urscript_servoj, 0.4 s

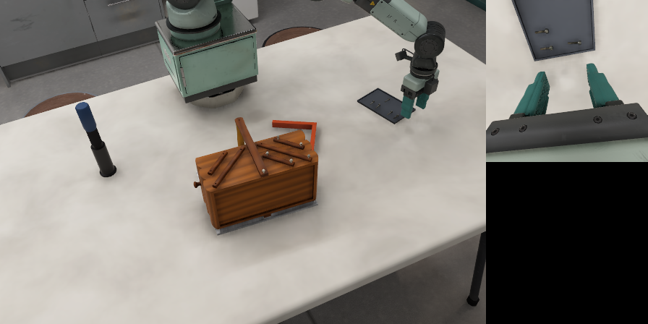R joints -50 78 -2 45 3 57 34, 427 468 46, 0 0 -100, -25 97 0, 56. Camera 1240 -337 920, -67 22 -70, 39 92 -8
servoj([-0.8755, 1.3677, -0.0392, 0.7880, 0.0463, 0.9902, 0.5883])
rq_move(104)

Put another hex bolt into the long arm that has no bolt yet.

servoj([-0.8726, 1.4188, -0.0384, 0.7463, 0.0461, 0.9808, 0.5875])
